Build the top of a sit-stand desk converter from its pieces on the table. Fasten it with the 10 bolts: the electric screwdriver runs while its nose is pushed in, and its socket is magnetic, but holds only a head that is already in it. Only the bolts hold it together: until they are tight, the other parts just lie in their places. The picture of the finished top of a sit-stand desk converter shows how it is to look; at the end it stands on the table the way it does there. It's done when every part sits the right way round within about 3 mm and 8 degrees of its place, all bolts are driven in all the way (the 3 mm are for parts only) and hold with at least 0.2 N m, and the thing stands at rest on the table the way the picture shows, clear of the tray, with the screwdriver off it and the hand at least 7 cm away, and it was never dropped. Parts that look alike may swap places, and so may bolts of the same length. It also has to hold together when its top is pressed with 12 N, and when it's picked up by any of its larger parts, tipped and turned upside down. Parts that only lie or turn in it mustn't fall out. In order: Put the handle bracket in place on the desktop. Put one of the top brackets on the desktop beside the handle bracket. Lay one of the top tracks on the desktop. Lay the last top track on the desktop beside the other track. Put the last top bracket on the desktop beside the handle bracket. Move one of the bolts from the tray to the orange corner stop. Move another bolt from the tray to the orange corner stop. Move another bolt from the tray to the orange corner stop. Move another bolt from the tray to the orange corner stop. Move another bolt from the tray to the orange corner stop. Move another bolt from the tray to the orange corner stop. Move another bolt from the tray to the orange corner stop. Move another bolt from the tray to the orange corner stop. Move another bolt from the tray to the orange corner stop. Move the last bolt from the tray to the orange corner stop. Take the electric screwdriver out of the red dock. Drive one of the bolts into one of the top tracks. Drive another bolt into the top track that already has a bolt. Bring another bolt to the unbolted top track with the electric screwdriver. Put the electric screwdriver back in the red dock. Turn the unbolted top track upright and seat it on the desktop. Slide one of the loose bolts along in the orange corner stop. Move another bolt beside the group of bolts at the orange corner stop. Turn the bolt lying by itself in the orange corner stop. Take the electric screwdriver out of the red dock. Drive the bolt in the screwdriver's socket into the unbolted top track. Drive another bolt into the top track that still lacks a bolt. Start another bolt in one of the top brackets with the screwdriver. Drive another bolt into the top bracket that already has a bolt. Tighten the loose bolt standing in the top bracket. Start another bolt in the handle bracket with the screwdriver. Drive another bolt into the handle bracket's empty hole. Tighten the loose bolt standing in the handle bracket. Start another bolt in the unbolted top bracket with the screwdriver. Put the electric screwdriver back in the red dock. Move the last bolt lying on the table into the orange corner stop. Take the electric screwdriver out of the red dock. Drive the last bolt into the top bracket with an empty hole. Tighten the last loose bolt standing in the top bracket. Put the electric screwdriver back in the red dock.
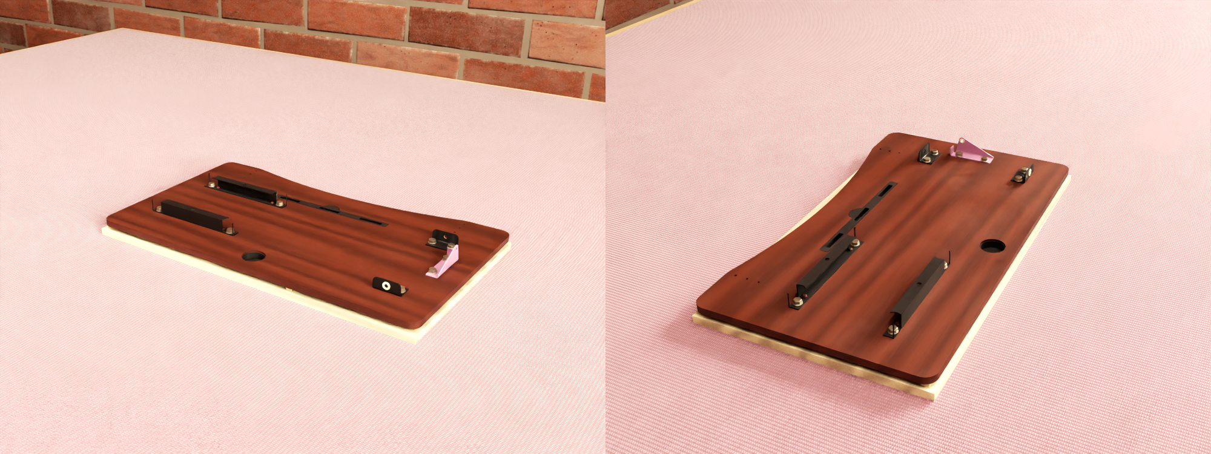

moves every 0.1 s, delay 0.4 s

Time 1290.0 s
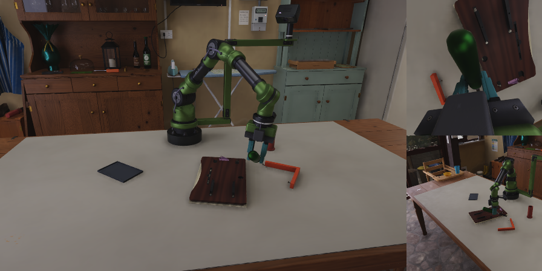C521 R545608461490599504409489541033e516521522

hold
R500499500500500500500
hold
R500499500
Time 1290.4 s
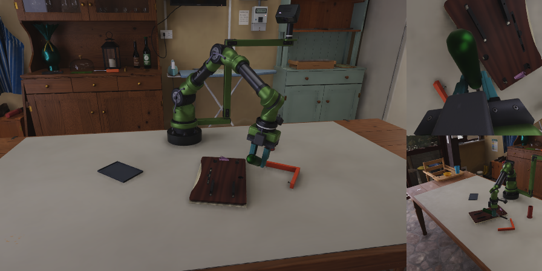C521 R546611461487599507417485553033e519525520

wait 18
R501502501
R502505501
R502506502
R501504502
R501503501
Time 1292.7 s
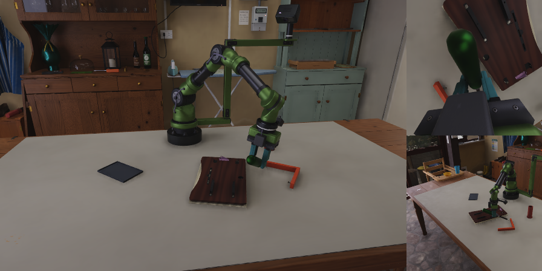C521 R547611461487599507417486554033e519525520

R501502501
hold
R500501501
hold
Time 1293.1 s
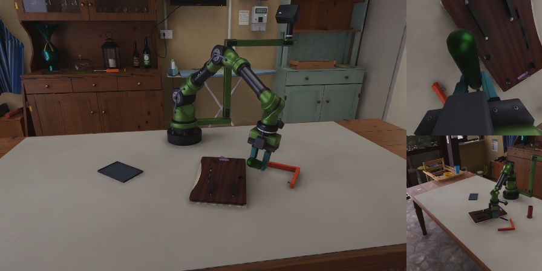C521 R547614461487599507417486554033e520526520

hold
hold
hold
hold
R500500500499500501500
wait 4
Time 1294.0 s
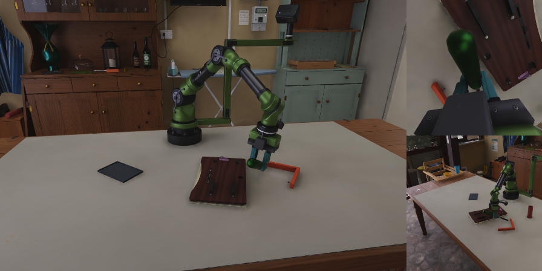C521 R547614462488599508417485553033e520526519

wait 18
R500498499498499499500
R500497499497497497500
R500498499495495493500
R501498499494494489500
R501498498494493489500
R501499499495494491500
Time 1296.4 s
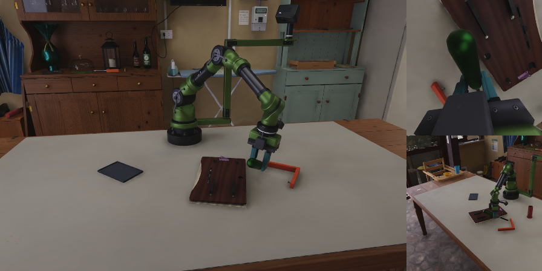C521 R547614462488599507416486553033e519525520

R501500500497497495500
R501501501499499498500
hold
R500501500
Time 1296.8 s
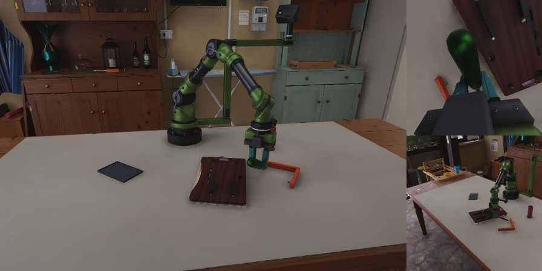C521 R548614461502600498411502546033e514519522

hold
hold
hold
hold
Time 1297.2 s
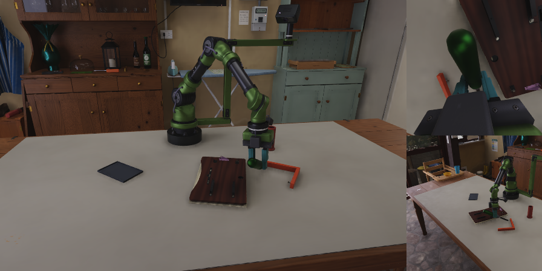C521 R548614462507600496410508543033e512518523

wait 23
R500499500500501502500
R499497500500502504500
R499497499502503506500
R499498500504505509500
R499499500505507511500
R498499500506508512500
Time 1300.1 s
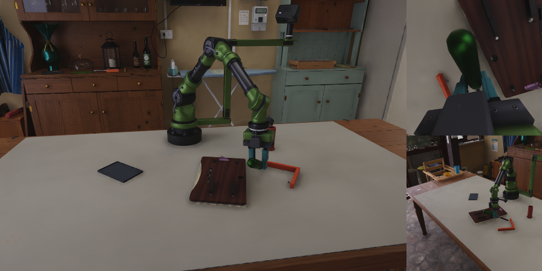C521 R548614462505600497410506544033e512518522

R498499500506508512500
R499499500506508512500
R499499501506508512500
R498499501506508512500
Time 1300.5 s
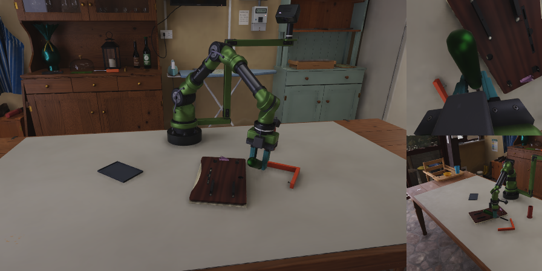C521 R547614462491600504415490551033e517522521

R499499500506507511500
R499499500505506509500
R499500501503504505500
R501501502501502502500
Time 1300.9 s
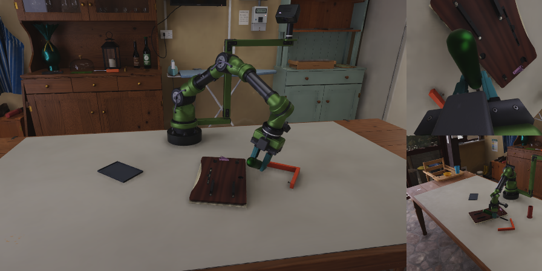C521 R547614462474595516426470560033e524532517

R501501501
hold
hold
hold
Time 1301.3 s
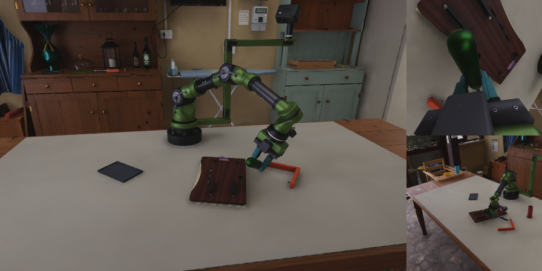C521 R546614462466591524434458563033e527542513

R500500500
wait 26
R500499499498499499500
R500498499497497496500
R501498499495495493500
R502498499494493489500
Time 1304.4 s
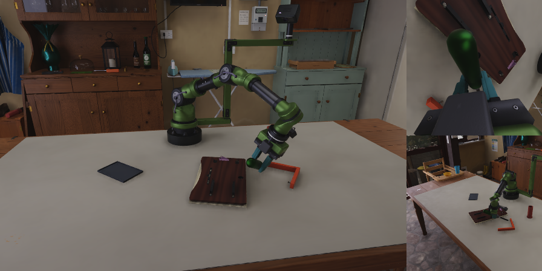C521 R547614463466591525434458562033e527542512

R501498499493491487500
R501498498492491486500
R502499498492491486500
R501499498493491486500
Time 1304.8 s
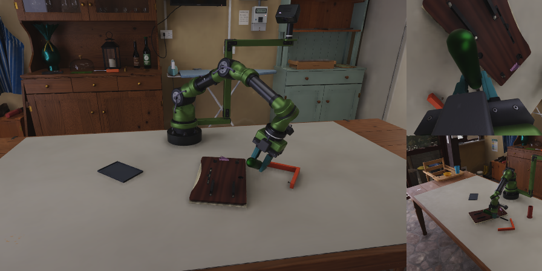C521 R547614462472594518428467560033e526537515

R502499499493491486500
R501498499492491486500
R501498499492491486500
R501498499492491486500
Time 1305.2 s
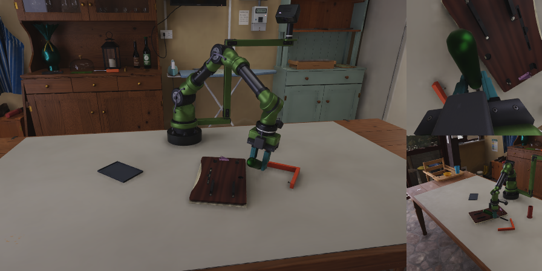C521 R547614462491600504415491552033e519525520

R502498499493491487500
R502498499493492488500
R501499499495494491500
R501501500497496495500
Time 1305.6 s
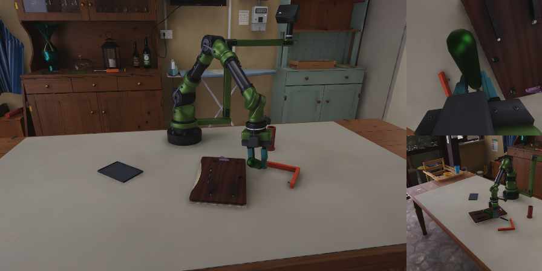C521 R548614461513599493409515539033e510516523

R501501501499498497500
R500501501
hold
hold
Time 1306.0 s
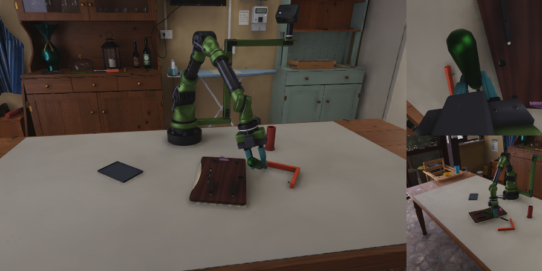C521 R549614461529595486409532528033e502512523

Re498500499
hold
hold
hold
hold
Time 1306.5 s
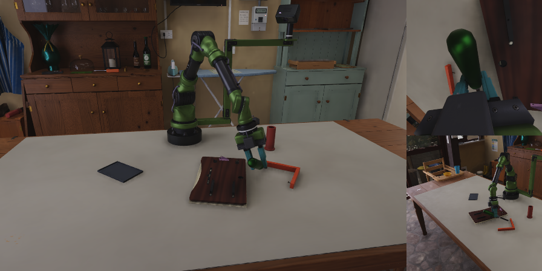C521 R549614461532594487410534527033e500512522

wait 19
R499500502
R500500503
R501500504
R501500503
R501499503
hold
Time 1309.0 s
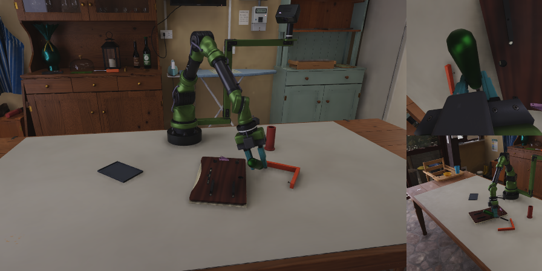C521 R549614462532594487410534527033e500512522

R501499501
R500498500
R501498500
R501498500
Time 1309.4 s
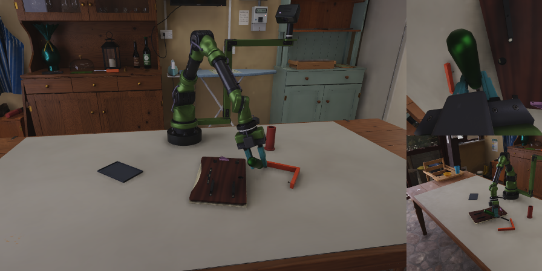C521 R549614463532594487410534527033e500512523

R500498500
hold
R500498500
hold
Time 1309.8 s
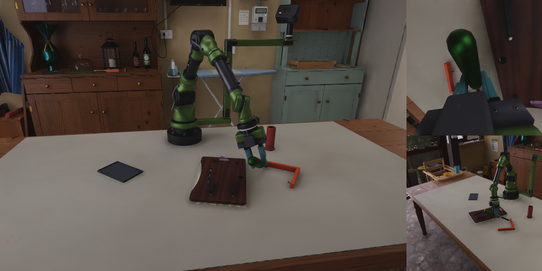C521 R550614463531594486410534526033e500512523

hold
R499500499
R498500497
R498500495
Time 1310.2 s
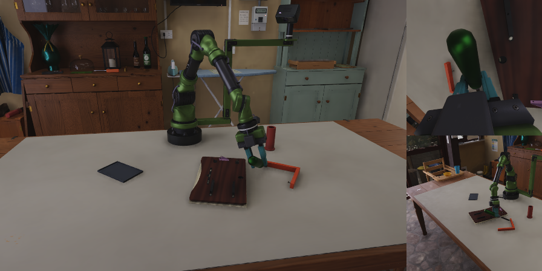C521 R550614463531594486410534526033e500511524

R498499496
R498499497
hold
hold
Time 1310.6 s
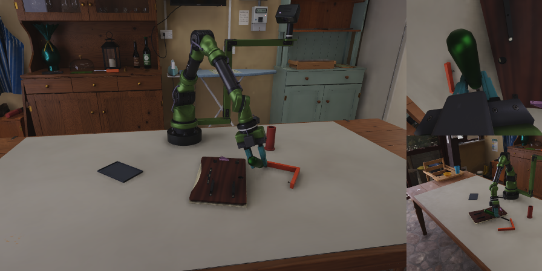C521 R549614463531594486410534526033e500512523

hold
hold
hold
hold
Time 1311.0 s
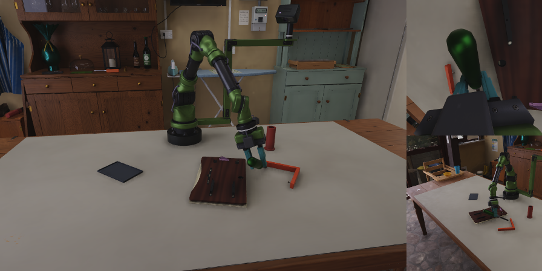C521 R549614462531594486410534526033e499512522

hold
hold
hold
hold
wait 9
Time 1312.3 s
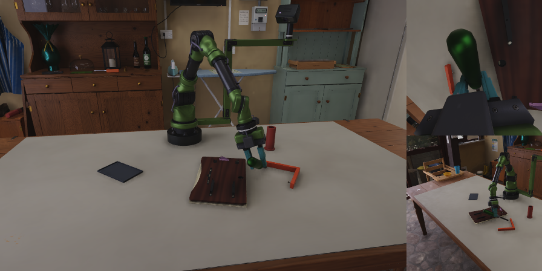C521 R549614462531594486410534526033e499512522

hold
hold
hold
hold
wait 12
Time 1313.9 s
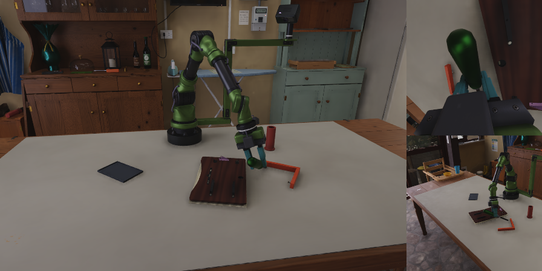C521 R549614462531594486410534526033e499512522

hold
hold
hold
hold
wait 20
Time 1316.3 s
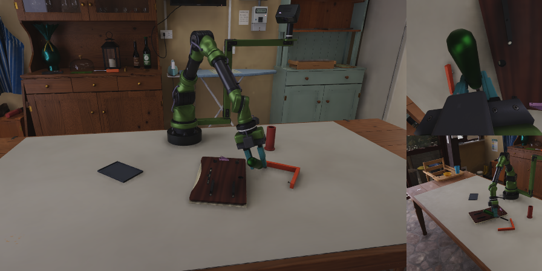C521 R549614462531594486410534526033e499512522

hold
hold
hold
hold
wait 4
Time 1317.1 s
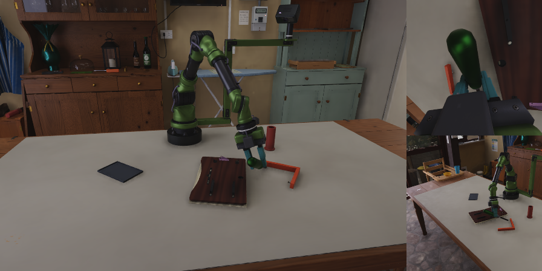C521 R549614462531594486410534526033e499512522

hold
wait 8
R500498500
R499493499
R498488498499499500500
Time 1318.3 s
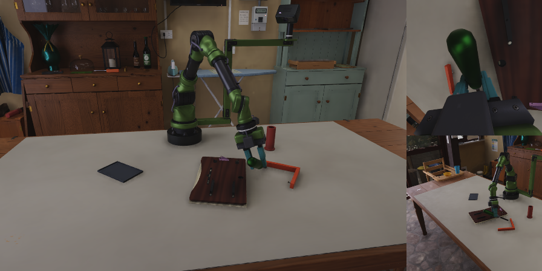C521 R549614462531594486410534526033e499512522

R498485500500497501500
R497483503501493501500
R497484506501489502500
R496486507500486502500
R495488508500484502500
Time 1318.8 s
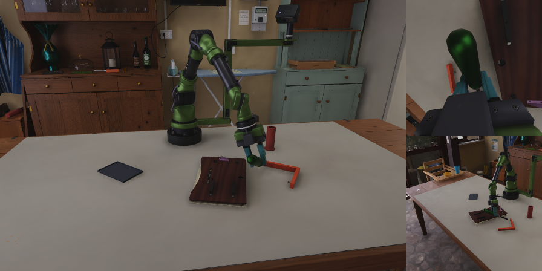C521 R548611461531594486409534525033e499511523

R494490509501483503500
R494492510500483503500
R494492509499483503500
R494492509499483503500
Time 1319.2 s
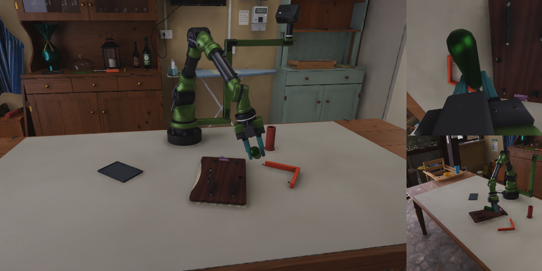C521 R546604464530595493405531509033e496509525

R494493509498483503500
R494494509497483503500
R493493509497483502500
R493493508496483501500
